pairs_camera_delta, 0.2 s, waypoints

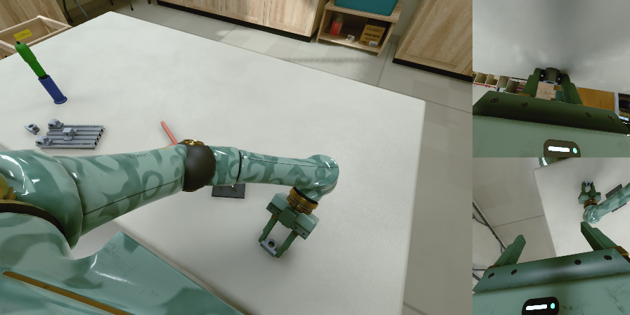R 309 8 164, 0 61 80, -87 -40 30, 110. L 87 215 574, -48 84 24, 73 54 -42, 41. Base. Camera 602, 0 -61 -79

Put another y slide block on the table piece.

R: position x=+0 y=+0 z=+0 | L: position x=+0 y=-10 z=-12 rotation rx=+0.0 ry=+0.0 rz=+0.0 grip=-10 | base forward=+0 left=+0 turn_left=+0.0
